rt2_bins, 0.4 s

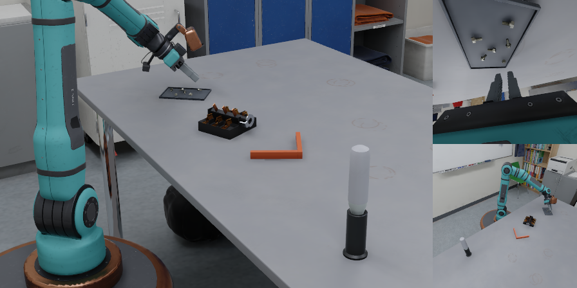R 700 -11 54, 43 -54 -72, 78 63 -1, 13. Base. Camera -1161 -1178 764, 79 47 -40, 49 -87 -3

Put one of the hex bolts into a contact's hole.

0 130 127 126 112 113 145 224 128 128 128
